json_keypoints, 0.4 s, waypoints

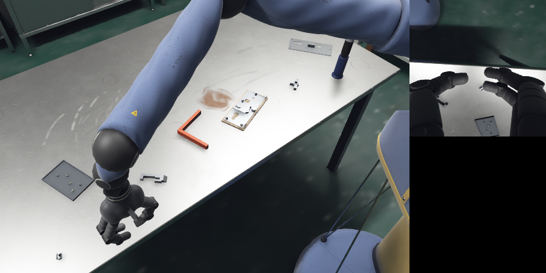R 873 59 103, -1 0 -100, 81 58 -1, 29, tips 0 -30 159, 15 21 160, -15 21 160. Base. Camera 684 510 997, -1 -65 -76, -100 2 0
{"arm": {"points": [874.6, 58.9, 222.5, 853.2, 45.0, 102.8, 892.7, 73.4, 102.3], "thumb": [0.0, -29.9, 158.7], "index": [15.2, 21.3, 160.3], "middle": [-15.2, 21.3, 160.3]}, "base": [0.0, 0.0, 0.000]}

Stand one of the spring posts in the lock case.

{"arm": {"points": [919.7, 17.9, 171.7, 902.2, 10.3, 51.7, 936.0, 25.7, 51.6], "thumb": [0.0, -21.1, 156.9], "index": [15.2, 16.9, 158.8], "middle": [-15.2, 16.9, 158.8]}, "base": [0.0, 0.1, 0.000]}
